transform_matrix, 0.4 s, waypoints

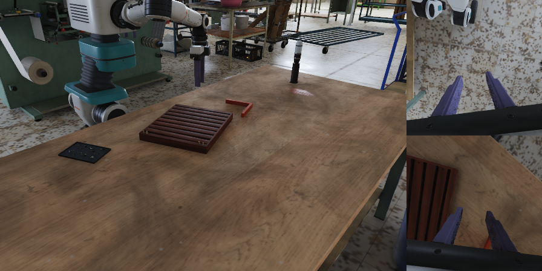R 239 -440 122, 0 0 -100, 86 51 0, 52. L 350 282 219, -1 0 -100, -34 94 0, 51. Base. Camera -682 -1399 559, 62 63 -47, 71 -70 0
right matrix: -0.506 0.863 -0.003 0.239 0.863 0.506 0.001 -0.440 0.002 -0.002 -1.000 0.122; gripper: 0.052
left matrix: -0.940 -0.342 -0.011 0.350 -0.342 0.940 -0.001 0.282 0.010 0.003 -1.000 0.219; gripper: 0.051
base: 0.000 0.000 0.000

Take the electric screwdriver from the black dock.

right matrix: -0.506 0.863 -0.002 0.239 0.863 0.506 0.001 -0.440 0.002 -0.001 -1.000 0.122
left matrix: -0.940 -0.342 -0.010 0.349 -0.342 0.940 -0.001 0.282 0.010 0.003 -1.000 0.219
base: 0.117 0.000 0.000
